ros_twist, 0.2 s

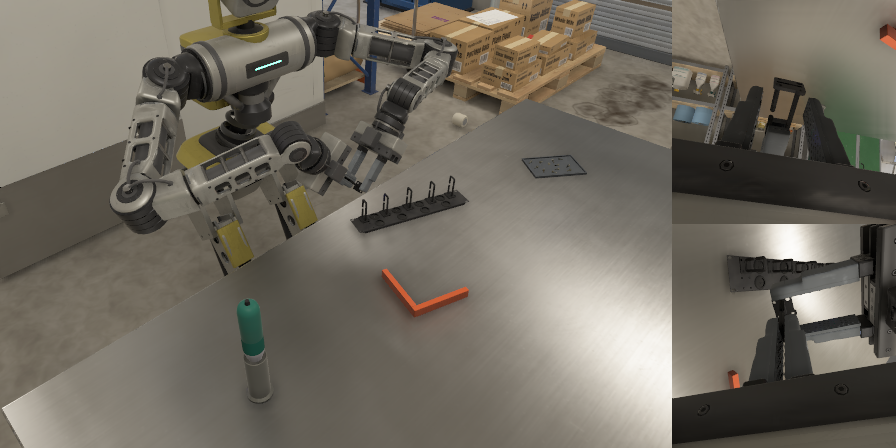R 385 -17 942, 1 71 -71, 2 71 71, 4. L 385 11 924, 0 -67 -74, 100 0 0, 39. Base. Camera 1066 -709 1590, -56 54 -62, 69 72 0

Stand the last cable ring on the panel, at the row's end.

right_twist: {linear: {x: 0.000, y: 0.000, z: 0.000}, angular: {x: 0.00, y: 0.00, z: 0.00}}
right_gripper: {position: 0.000}
left_twist: {linear: {x: 0.004, y: 0.054, z: 0.055}, angular: {x: 0.00, y: 0.00, z: 0.00}}
left_gripper: {position: 0.039}
cmd_vel: {linear: {x: 0.000, y: 0.000}, angular: {z: 0.00}}
